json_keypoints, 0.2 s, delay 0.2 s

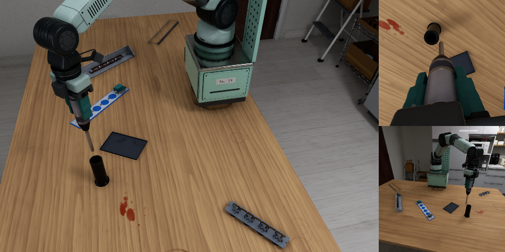R 489 335 289, -2 0 -100, 71 -71 -1, 36. Camera 345 1026 859, -17 -70 -70, -98 22 2
{"arm": {"points": [491.4, 334.2, 408.6, 469.5, 354.7, 289.1, 509.4, 314.9, 288.2]}}

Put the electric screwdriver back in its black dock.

{"arm": {"points": [485.1, 363.8, 411.8, 466.9, 379.4, 292.1, 499.1, 347.2, 291.6]}}
